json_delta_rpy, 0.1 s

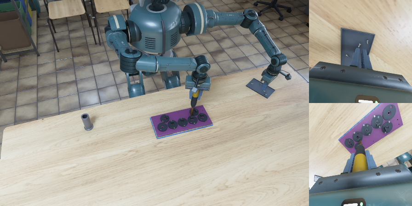R 421 76 181, 0 1 -100, -42 -91 -1, 30. L 367 579 35, 0 0 -100, 41 -91 0, 8. Base. Camera 1074 -352 1031, -61 20 -77, 31 95 1

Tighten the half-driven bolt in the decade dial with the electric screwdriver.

{"right": {"position": {"x": -0.1, "y": 0.1, "z": -1.9}, "grip": 0.00}, "left": {"grip": 0.08}}
